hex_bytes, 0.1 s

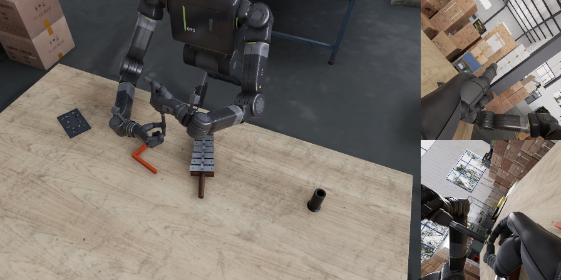R -155 941 825, 96 -23 16, 16 -2 -99, 0, tips 18 38 106, 19 52 108, 7 45 65, -10 42 57, -21 41 52. L -167 755 883, -20 -9 98, 97 9 21, 0, tips 65 -95 79, 22 -39 73, 5 -35 68, -11 -34 68, -30 -50 76. Base. Camera 1083, 1 77 64, 100 -1 0

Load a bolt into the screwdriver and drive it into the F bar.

8047FD7FF811805805FFF8008008008008008008008008008008008008008008008008027FB800800800FFF800800800800800800800800800800800800800800800800800800
